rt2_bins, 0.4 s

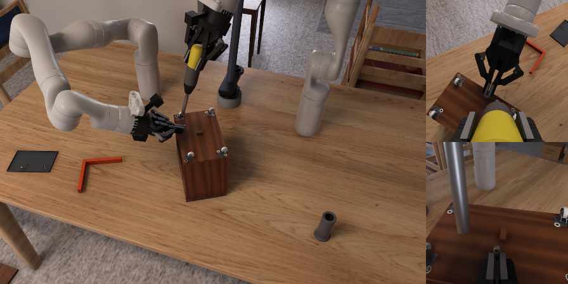R 440 -40 226, -56 67 -49, 77 64 0, 2. L 373 3 432, 41 -33 -85, -48 -87 11, 37. Camera 1150 309 967, -67 -22 -71, -32 95 1

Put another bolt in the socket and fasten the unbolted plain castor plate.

0 130 126 130 135 135 128 255 136 146 119 111 124 155 179
